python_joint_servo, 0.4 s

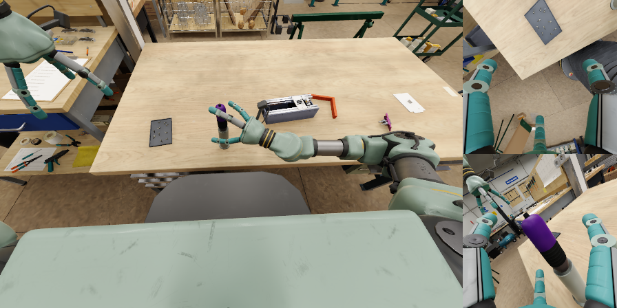R joints 55 46 -91 127 -47 -28 -91, 445 16 172, 50 87 4, 42 -20 -89, 142, tips 0 -82 146, 71 41 147, -71 41 147. L joints 124 63 -104 103 -117 129 -95, 431 373 304, 0 0 -100, 0 -100 0, 142, tips 0 82 147, 71 -41 147, -71 -41 147. Torso joints 304. Base. Camera 91 -2 562, 49 -2 -87, -5 -100 0
right.servo_j([0.963, 0.803, -1.589, 2.214, -0.822, -0.488, -1.582])
right.gripper.move(0.142)
right.move_thumb(0.000, -0.082, 0.146)
right.move_index(0.071, 0.041, 0.147)
right.move_middle(-0.071, 0.041, 0.147)
left.servo_j([2.169, 1.091, -1.813, 1.805, -2.045, 2.246, -1.659])
left.gripper.move(0.142)
left.move_thumb(0.000, 0.082, 0.147)
left.move_index(0.071, -0.041, 0.147)
left.move_middle(-0.071, -0.041, 0.147)
torso.move(0.304)
base.move(0.000, 0.000, 0.000)

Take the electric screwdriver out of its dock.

right.servo_j([1.040, 0.665, -1.637, 2.119, -0.720, -0.549, -1.602])
left.servo_j([2.171, 1.092, -1.812, 1.806, -2.044, 2.247, -1.659])
